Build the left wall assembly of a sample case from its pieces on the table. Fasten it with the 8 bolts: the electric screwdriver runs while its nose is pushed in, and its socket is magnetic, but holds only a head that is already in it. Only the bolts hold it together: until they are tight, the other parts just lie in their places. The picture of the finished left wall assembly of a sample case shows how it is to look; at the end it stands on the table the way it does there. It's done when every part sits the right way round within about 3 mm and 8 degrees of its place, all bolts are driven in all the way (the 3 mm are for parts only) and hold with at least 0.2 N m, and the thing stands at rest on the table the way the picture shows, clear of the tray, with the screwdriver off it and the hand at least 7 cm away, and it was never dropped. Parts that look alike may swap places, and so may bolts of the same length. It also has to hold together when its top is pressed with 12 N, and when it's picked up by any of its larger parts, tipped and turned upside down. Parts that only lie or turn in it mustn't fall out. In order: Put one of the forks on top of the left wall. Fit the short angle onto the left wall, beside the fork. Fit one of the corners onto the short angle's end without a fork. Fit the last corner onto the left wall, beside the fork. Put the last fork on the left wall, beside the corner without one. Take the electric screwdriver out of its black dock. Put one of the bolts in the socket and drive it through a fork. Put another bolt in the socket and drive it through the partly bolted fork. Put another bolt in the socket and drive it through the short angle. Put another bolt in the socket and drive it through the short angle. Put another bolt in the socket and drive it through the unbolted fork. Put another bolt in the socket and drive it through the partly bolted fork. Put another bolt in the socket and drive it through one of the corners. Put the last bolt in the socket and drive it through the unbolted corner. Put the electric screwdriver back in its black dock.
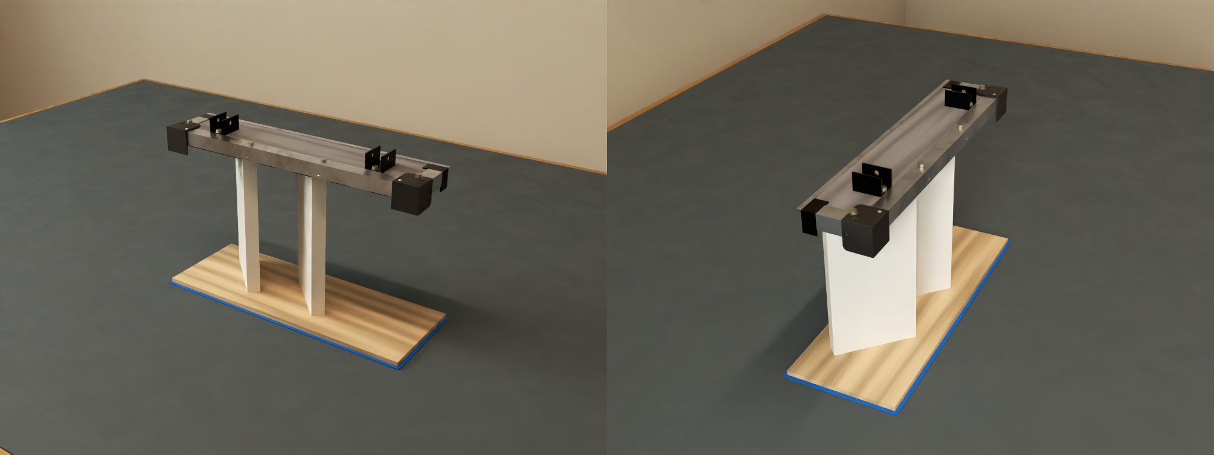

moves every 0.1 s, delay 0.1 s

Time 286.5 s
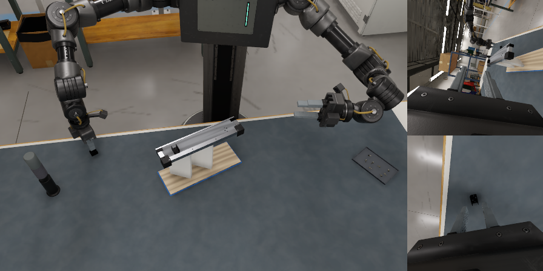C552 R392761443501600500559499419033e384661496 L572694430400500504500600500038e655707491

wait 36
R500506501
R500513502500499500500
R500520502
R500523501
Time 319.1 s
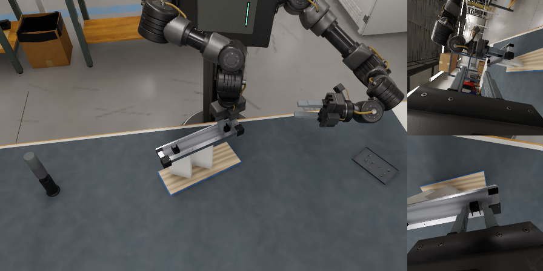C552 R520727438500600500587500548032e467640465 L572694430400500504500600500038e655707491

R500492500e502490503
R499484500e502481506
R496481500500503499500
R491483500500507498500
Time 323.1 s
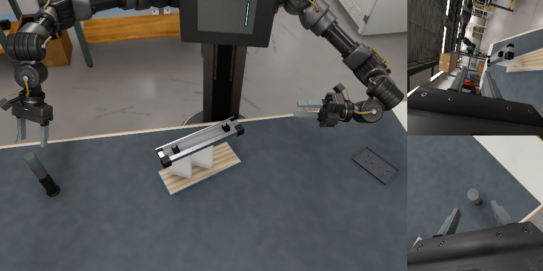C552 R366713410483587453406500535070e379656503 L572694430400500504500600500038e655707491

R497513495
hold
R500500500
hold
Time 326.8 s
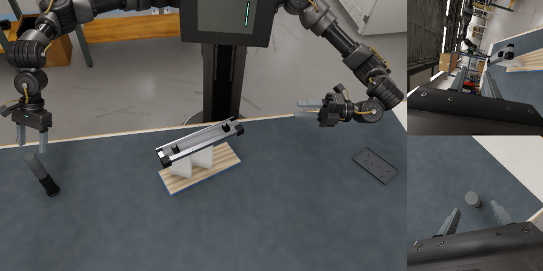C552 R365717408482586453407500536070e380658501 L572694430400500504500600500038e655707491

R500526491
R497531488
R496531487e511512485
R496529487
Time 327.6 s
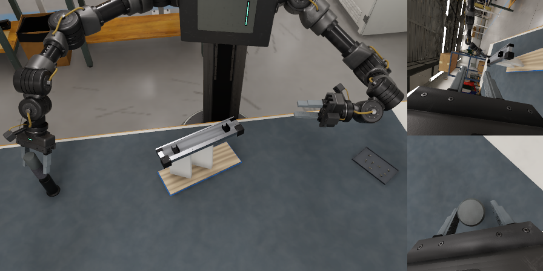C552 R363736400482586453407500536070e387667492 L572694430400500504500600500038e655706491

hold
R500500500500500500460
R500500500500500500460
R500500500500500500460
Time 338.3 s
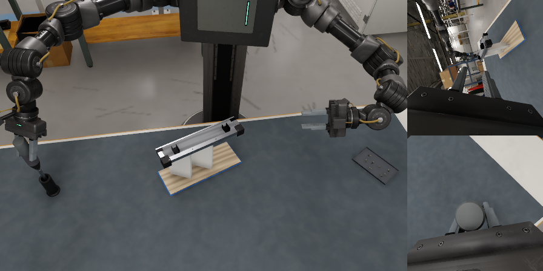C552 R363716399483586453406500535037e389656491 L580706429402520508513586450035e659693487

R519486500497496499500 L521528496467508489497
R529490500496494498500e488498515 L523527496467510489500
R540493499494491497500 L524527496468512489497
R549491499493490497500 L527526497469514488500
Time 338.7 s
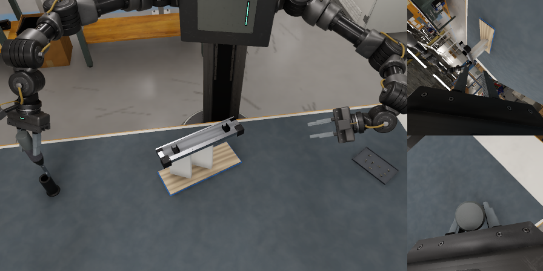C552 R370710399486585449405503531037e386654494 L588718427407537506516552416029e661686487

R556489499493489496500 L530526498470516488497e502478496
R559487499493488496500e493502509 L531526499471518488500
R558487498492487496500 L531526498472519487497
R558487498492487496500 L531526498473520486500e497482494
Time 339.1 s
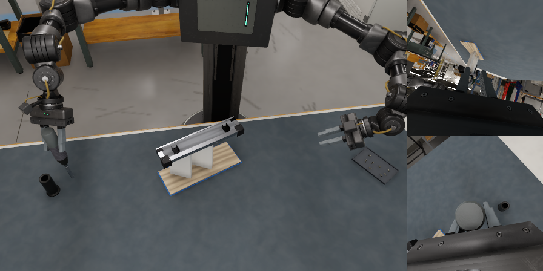C552 R392706398498580440402509515037e382656499 L600729426416554506500510401023e661678485

R558490499492487496500 L533525498475521486497
R559489499492487496500 L535523499476523486500
R559490501493486496500 L537523500477524486497
R559489501493485497500e504502495 L539522501478525486500
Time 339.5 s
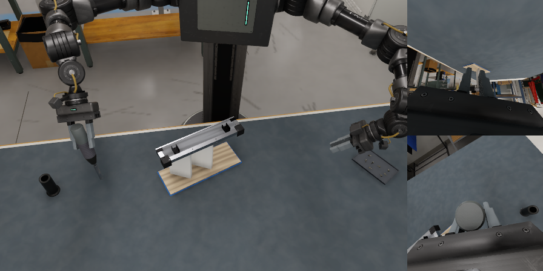C552 R415702398514573433401515496037e381658500 L613739425430571506469478408017e660672482

R558489502492485497500 L541522501480527486497e498490497
R558488505492485497500e505503493 L542521502482528486500
R559489507493484498500 L543519502483529486500e497491496
R559488509493483498500e507500490 L544518503484529486500
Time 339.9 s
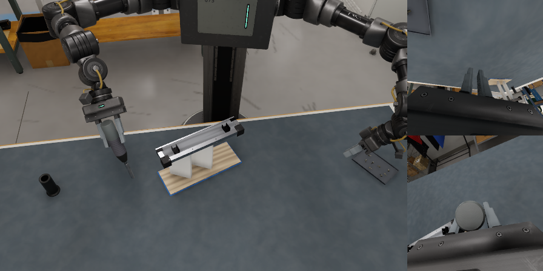C552 R439699399530565431405517475037e383660498 L630748425447585506434464435011e659668481

R559493513493482499500 L546519505487530487500
R560487514492482499500 L547514503488531487500e496497495
R559493517493481500500 L548515505490532486503
R558490516493481500500 L547514505491531486500
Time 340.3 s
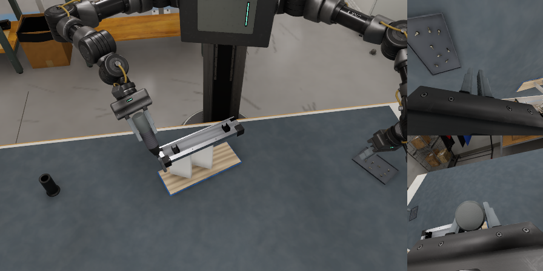C552 R463695403548558434414515450037e387661493 L649755427467594507408469477011e657665479

R558489517493480500500e516500484 L548513504491532486500
R557491519494480500500 L545513504492530487497
R555493521494480501500 L539511504493526488500e507506507
R555494521494479502500 L531510502495521490500
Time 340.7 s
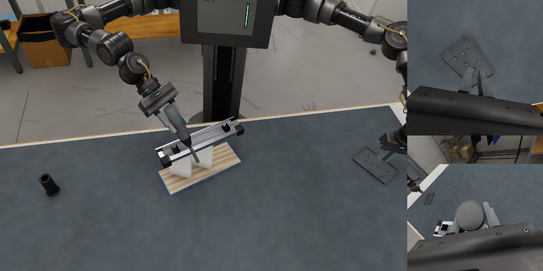C552 R487692410565553445431509428037e393662486 L668761428488599505403487522011e658666480

R554496522494478504500 L523512502496515493500e505510506
R553499522496477505500 L514516501497509496500
R552498523496477506500 L507517500499504498500
R551499525496476507500 L502514500500501499503
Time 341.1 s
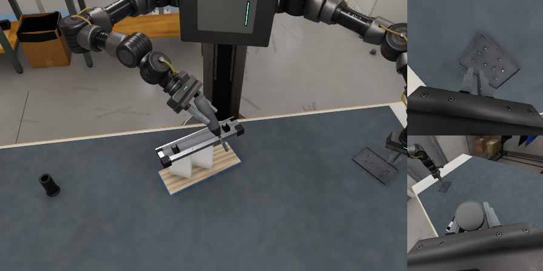C552 R509691419576553463457500410037e404660478 L678766429499600500410499544011e660669482

R549500527497476508500 L499507500
R549501529497475509500
R549502531497474511500e555474482 L500499500499500500497
R549504532498473513500
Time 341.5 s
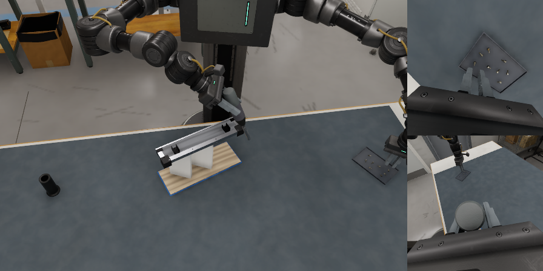C552 R530691430578561488490493401037e421654469 L678769429500600501411500545014e659672481

R548504532498473514500
R546505532498473515500
R543505530498474515500
R539505528498476513500
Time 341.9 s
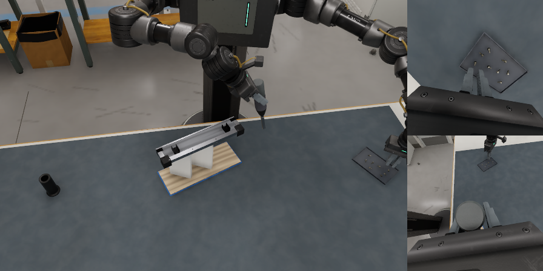C552 R550694443564575515530492405037e449642464 L679769429500600500411500545011e659672481

R533505523498479511500
R525507517499484509500 L500500501500500500503
R517510511499489506500
R510515507499494503500 L499499500
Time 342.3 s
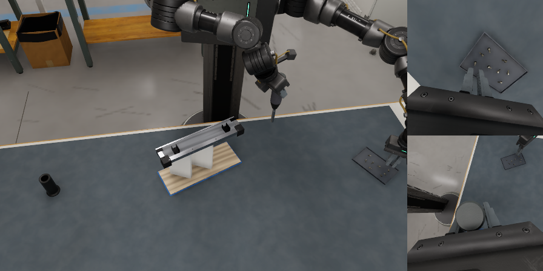C552 R564697453544585530558498419037e478633469 L679770429500600500411500545011e659672481

R503517503499497501500
R499514501 L498498500500500500497
hold
hold
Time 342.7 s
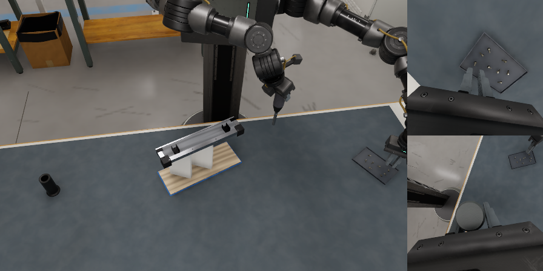C552 R567703454539586531563499423037e484636470 L678769429500600500411500545014e659672481

hold
hold
hold
hold
L500500500500500500503
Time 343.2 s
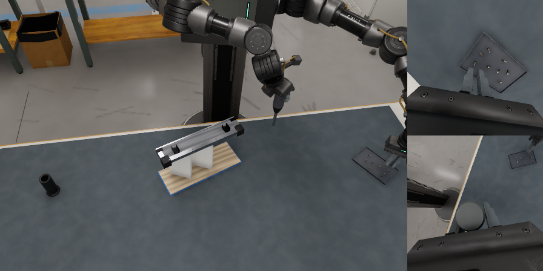C552 R567704454540586531563499423037e484636469 L678769429500600500411500545011e659672481

hold
hold
L499499501500500500497
hold
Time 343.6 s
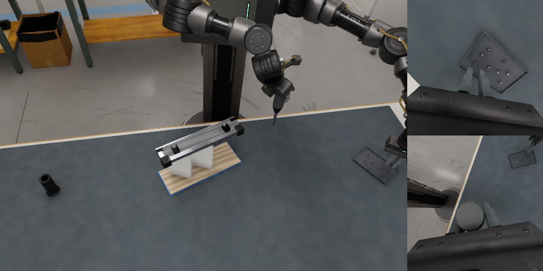C552 R567704454540586531563499423037e484636469 L678770429500600500411500545014e659672481

hold
L500499500
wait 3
L500500501500500500503
hold
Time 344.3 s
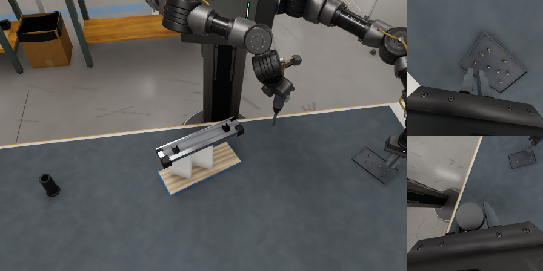C552 R567704454540586531563499423037e484636469 L678769429500600500411500545011e659672481

hold
L499499500500500500497
hold
L499499500500500500497
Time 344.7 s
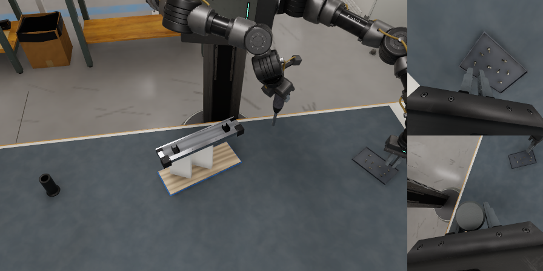C552 R567704454540586531563499423037e484636469 L678770429500600500411500545011e659672481

hold
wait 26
L500501499
L500504498500498500500
L500506497
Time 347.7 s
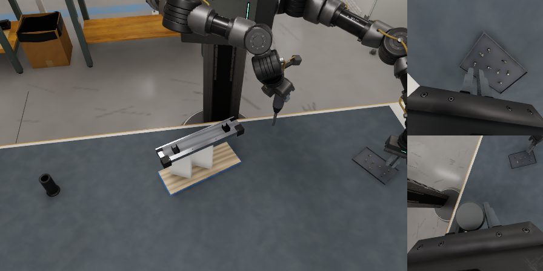C552 R567704454540586531563499423037e484636469 L678770429500600500410500544010e659672481

L500507496500498499500
L500507498
L499506499
L500506500
